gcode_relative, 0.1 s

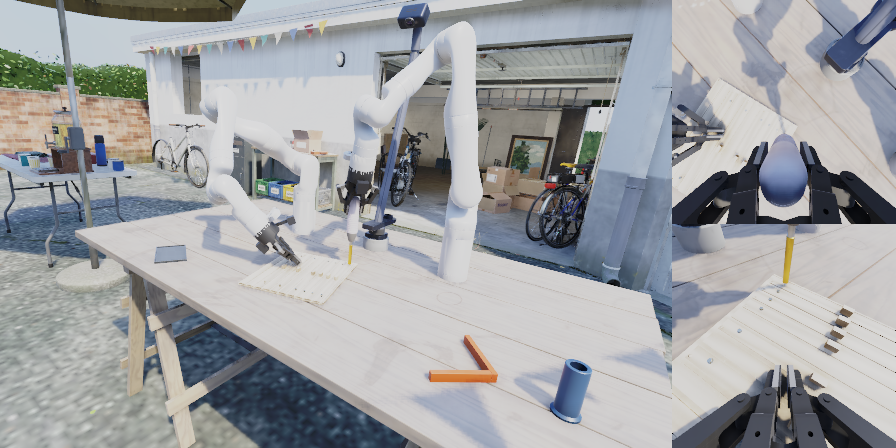R 379 -78 36, -49 52 -70, 67 74 8, 6. L 249 49 210, -23 -27 -94, -74 67 -1, 36. Camera 1170 656 466, -78 -57 -27, -60 80 6

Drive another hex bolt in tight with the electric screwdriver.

T1 G91 G1 X0.0 Y0.0 Z0.0 A0.0 B0.0 C0.0 S8.2
T2 G91 G1 X0.3 Y1.4 Z0.0 A0.0 B0.0 C0.0 S0.0
